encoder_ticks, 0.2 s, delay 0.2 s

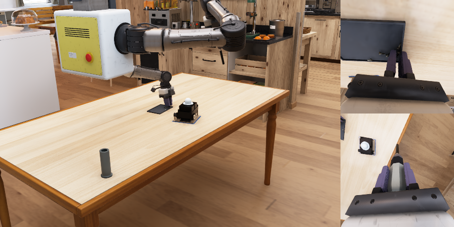R joints 90 64 -68 116 80 -94 -165, 506 -330 489, 42 0 -91, 52 -82 24, 30. L joints 53 4 -62 36 59 -70 -69, 624 74 22, -2 -16 -99, 100 -9 0, 10. Torso joints 421. Base. Camera -1072 -1215 733, 75 57 -34, 59 -80 -3
3072,2778,1274,3372,2960,978,168,30,2651,2092,1338,2463,2714,1252,1266,10,421,0,0,2048

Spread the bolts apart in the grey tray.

3073,2779,1275,3372,2961,977,168,0,2649,2090,1339,2457,2715,1257,1262,0,421,0,0,2048
